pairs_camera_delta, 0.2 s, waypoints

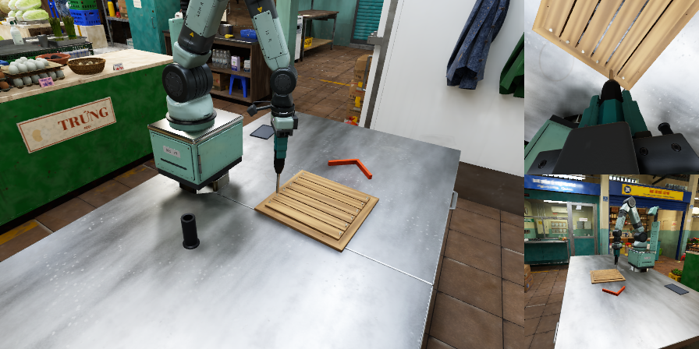R 55 -72 968, -2 85 53, 15 53 -83, 32. Camera 649, 2 -85 -53

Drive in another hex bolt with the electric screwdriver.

position x=+0 y=+1 z=+1 grip=-10
